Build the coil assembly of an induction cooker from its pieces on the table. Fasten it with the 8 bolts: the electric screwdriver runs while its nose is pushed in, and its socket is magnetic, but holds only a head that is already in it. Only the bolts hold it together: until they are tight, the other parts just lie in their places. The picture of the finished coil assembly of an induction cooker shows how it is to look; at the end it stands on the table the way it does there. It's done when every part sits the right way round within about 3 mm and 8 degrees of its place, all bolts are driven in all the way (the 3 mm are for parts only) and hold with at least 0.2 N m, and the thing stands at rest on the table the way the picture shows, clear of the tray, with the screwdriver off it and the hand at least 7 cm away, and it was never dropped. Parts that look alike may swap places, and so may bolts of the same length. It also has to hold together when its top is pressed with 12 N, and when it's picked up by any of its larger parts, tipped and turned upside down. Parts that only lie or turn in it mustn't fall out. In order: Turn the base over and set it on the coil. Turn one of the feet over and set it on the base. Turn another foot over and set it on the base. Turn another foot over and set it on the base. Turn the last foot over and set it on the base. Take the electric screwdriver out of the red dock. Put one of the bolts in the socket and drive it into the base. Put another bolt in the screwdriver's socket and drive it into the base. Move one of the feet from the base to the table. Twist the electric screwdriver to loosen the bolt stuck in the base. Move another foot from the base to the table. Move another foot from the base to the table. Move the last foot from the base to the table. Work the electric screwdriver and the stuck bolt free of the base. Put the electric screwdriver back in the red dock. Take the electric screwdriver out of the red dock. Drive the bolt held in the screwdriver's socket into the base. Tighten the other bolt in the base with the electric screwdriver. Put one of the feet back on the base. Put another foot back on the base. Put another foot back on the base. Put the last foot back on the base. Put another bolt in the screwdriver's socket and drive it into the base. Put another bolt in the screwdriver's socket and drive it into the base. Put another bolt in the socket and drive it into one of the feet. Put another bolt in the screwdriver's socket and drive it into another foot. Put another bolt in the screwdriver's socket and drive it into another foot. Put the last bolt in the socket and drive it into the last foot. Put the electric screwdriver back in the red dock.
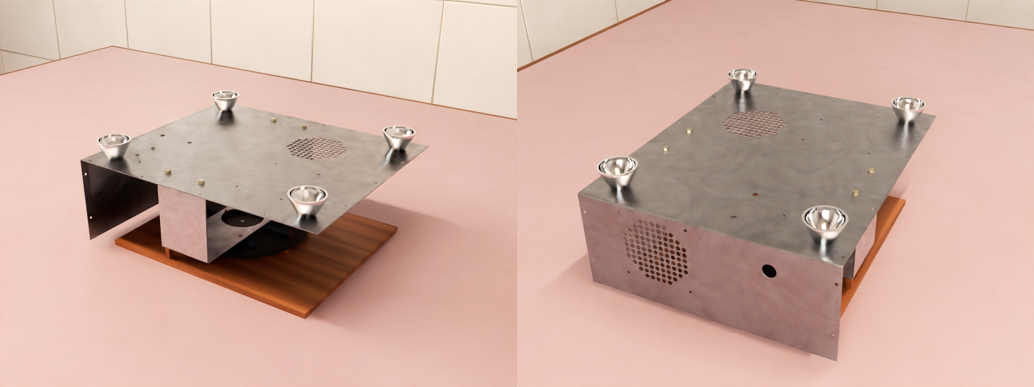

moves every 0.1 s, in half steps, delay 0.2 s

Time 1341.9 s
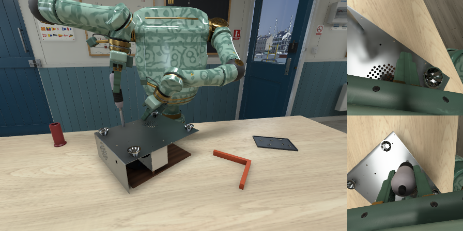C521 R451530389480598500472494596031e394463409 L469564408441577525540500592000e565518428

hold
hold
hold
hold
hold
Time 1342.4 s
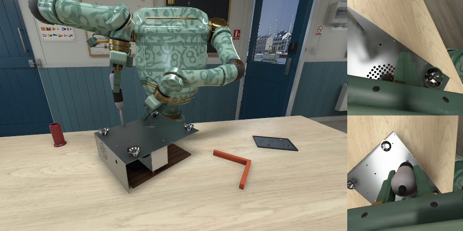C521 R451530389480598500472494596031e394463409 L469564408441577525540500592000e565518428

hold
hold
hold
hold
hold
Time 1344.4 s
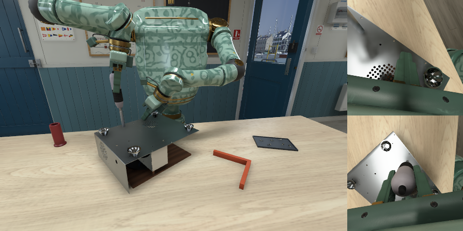C521 R451530389480598500472494596031e394463409 L469564408441577525540500592000e565518428

hold
hold
hold
hold
hold
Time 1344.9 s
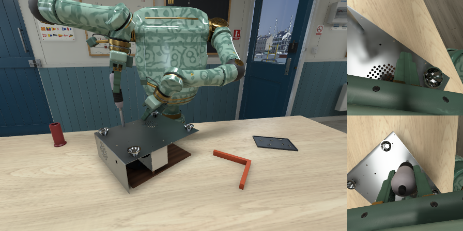C521 R451530389480598500472494596031e394463409 L469564408441577525539500592000e565518428

hold
hold
hold
hold
hold
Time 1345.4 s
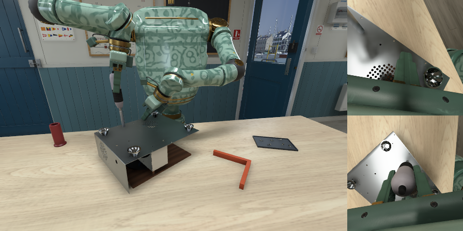C521 R451530389480598500472494596031e394463409 L469564408441577525540500592000e565518428

hold
hold
hold
hold
hold
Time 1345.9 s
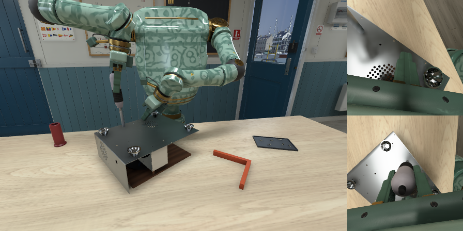C521 R451530389480598500472494596031e394463409 L469564408441577525539500592000e565518428

hold
hold
hold
hold
hold
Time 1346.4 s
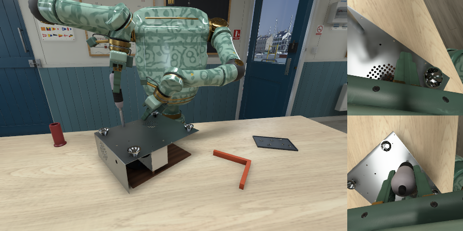C521 R451530389480598500472494596031e394463409 L469564408441577525539500592000e565518428

hold
hold
hold
hold
hold
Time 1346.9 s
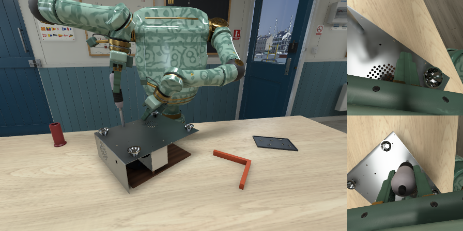C521 R451530389480598500472494596031e394463409 L469564408441577525539500592000e565518428

hold
hold
hold
hold
hold
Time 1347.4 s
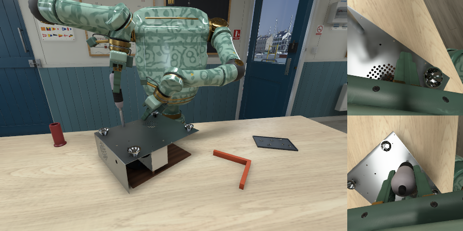C521 R451530389480598500472494596031e394463409 L469564408441577525539500592000e565518428

hold
hold
hold
hold
hold
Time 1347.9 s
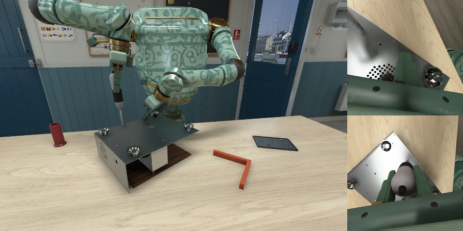C521 R451530389480598500472494596031e394463409 L469564408441577525539500592000e565518428

hold
hold
hold
hold
hold
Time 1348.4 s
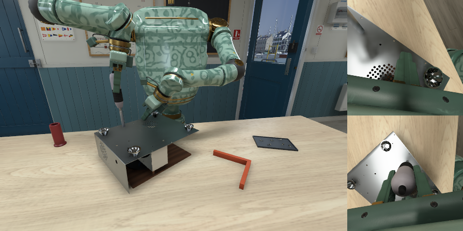C521 R451530389480598500472494596031e394463409 L469564408441577525539500592000e565518428

hold
hold
hold
hold
hold
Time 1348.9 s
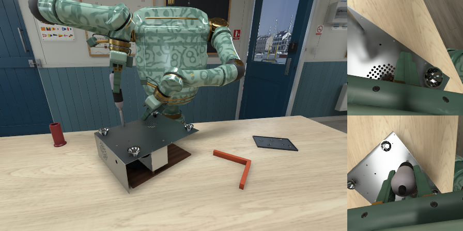C521 R451530389480598500472494596031e394463409 L469564408441577525539500592000e565518428

hold
hold
hold
hold
hold
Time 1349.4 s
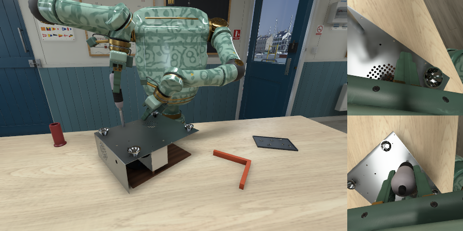C521 R451530389480598500472494596031e394463409 L469564408441577525539500592000e565518428

hold
hold
hold
L498512501
L498504501
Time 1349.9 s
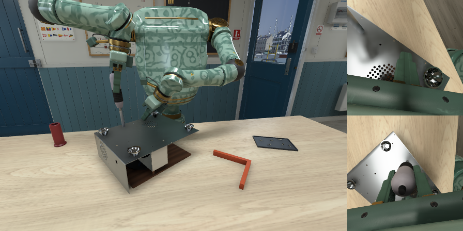C521 R451530389480598500472494596031e394463409 L469564408441577525539500592000e565518428

L499494498
L503484486499498498500
R500500500 L511480468500494500500
L522490443500488500500
L529498420500486500500
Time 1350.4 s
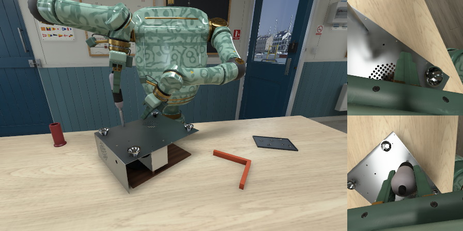C521 R451530389480598500472494596031e394463409 L470562405441577524538500593000e565516427

L532500406500484500500
L532500409498482501500
L528502423498484501500
L522506440500488500500
L511514468500492500500
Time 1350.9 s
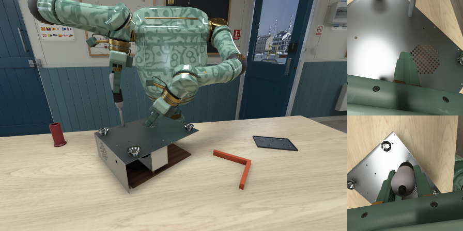C521 R451530389480598500472494596031e394463409 L478561382438577515524500597000e564512424

L503518486
L502512496
hold
hold
hold
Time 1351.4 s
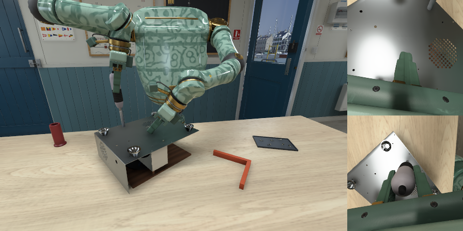C521 R451530389480598500472494596031e394463409 L480564377437577513520500598000e561512424

hold
hold
hold
L498504501
L498506501498500501500
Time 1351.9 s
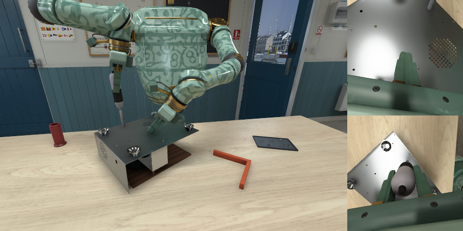C521 R451530389480598500472494596031e394463409 L480564377437577513520500598000e562512424

hold
L500510500
L500512500
L499514503
L499516503
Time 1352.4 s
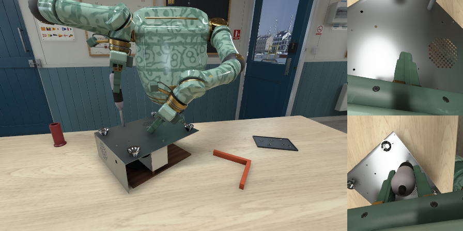C521 R451530389480598500472494596031e394463409 L480564377437576513520501598000e562512424

L501518502
hold
hold
hold
hold
